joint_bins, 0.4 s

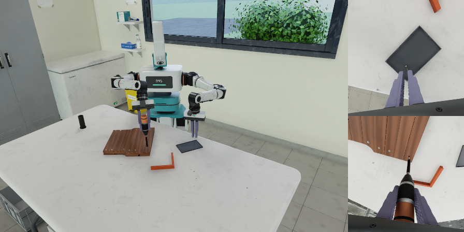R joints 103 5 -89 56 -101 72 -140, 685 13 185, 53 14 -84, -25 97 0, 36. L joints 83 44 -73 81 -97 101 28, 537 292 64, 0 0 -100, -13 -99 0, 10. Torso joints 221. Base. Camera 1914 384 875, -89 -14 -44, -14 99 -4

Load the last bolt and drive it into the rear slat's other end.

128 128 128 128 128 128 128 0 128 129 128 129 128 129 129 40 128 128 128 128
